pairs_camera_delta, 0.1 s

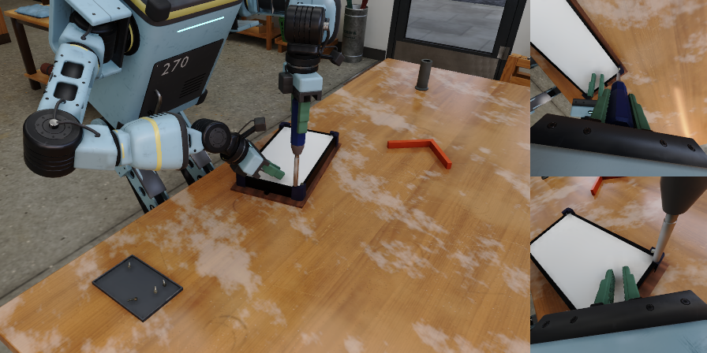R 28 -12 1109, 71 37 61, 40 50 -77, 16. L 73 -114 984, -1 85 53, 27 51 -82, 30. Base. Camera 645, 0 -84 -55

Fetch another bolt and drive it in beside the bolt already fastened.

R: position x=+0 y=+3 z=+1 rotation rx=-0.1 ry=-0.1 rz=+0.3 | L: position x=+1 y=-3 z=-2 rotation rx=+0.2 ry=+0.0 rz=+0.1 grip=-30 | base forward=+0 left=+0 turn_left=+0.0
